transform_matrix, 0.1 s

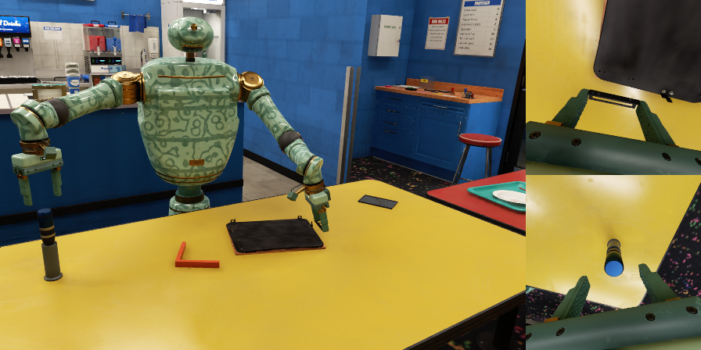R 547 -504 244, 1 2 -100, 65 -76 0, 75. L 588 322 77, 5 25 -97, -99 16 -1, 73. Base. Camera 1755 -362 661, -89 35 -30, 36 93 3
right matrix: 0.762 0.647 0.014 0.547 0.647 -0.762 0.016 -0.504 0.021 -0.003 -1.000 0.244; gripper: 0.075
left matrix: -0.149 -0.988 0.049 0.588 -0.956 0.157 0.249 0.322 -0.253 -0.010 -0.967 0.077; gripper: 0.073
base: 0.000 0.000 0.000

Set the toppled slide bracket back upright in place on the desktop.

right matrix: 0.762 0.647 0.015 0.547 0.647 -0.762 0.016 -0.504 0.022 -0.003 -1.000 0.244
left matrix: -0.149 -0.988 0.042 0.588 -0.956 0.154 0.250 0.322 -0.254 -0.003 -0.967 0.086; gripper: 0.063
